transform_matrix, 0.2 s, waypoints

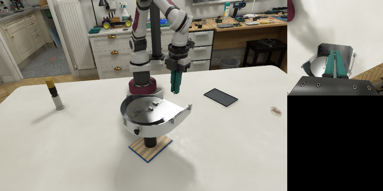R 397 140 230, -3 -6 -100, 72 69 -6, 6. Camera 993 50 613, -83 -4 -56, 1 100 -9
matrix: -0.693 0.721 -0.027 0.397 0.721 0.690 -0.063 0.140 -0.027 -0.063 -0.998 0.230; gripper: 0.006

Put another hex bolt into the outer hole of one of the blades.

matrix: -0.633 0.768 0.100 0.409 0.752 0.640 -0.156 0.100 -0.183 -0.023 -0.983 0.240; gripper: 0.000
